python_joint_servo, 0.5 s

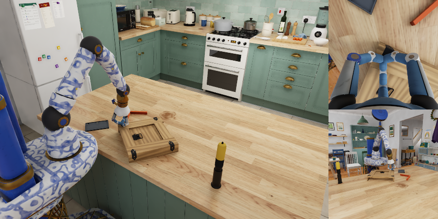R joints 2 36 4 118 22 26 22, 473 57 65, 4 20 -98, 76 -64 -10, 0, tips 0 -7 132, 7 4 132, -7 4 132. Torso joints 533. Base. Camera -385 -884 868, 71 51 -49, 58 -81 0
arm.servo_j([0.042, 0.628, 0.067, 2.053, 0.386, 0.450, 0.376])
arm.gripper.move(0.000)
arm.move_thumb(0.000, -0.007, 0.132)
arm.move_index(0.007, 0.004, 0.132)
arm.move_middle(-0.007, 0.004, 0.132)
torso.move(0.533)
base.move(0.000, 0.000, 0.000)

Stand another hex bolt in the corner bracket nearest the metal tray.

arm.servo_j([0.044, 0.632, 0.069, 2.056, 0.388, 0.443, 0.374])
arm.move_thumb(0.000, -0.006, 0.130)
arm.move_index(0.003, 0.001, 0.129)
arm.move_middle(-0.003, 0.002, 0.129)
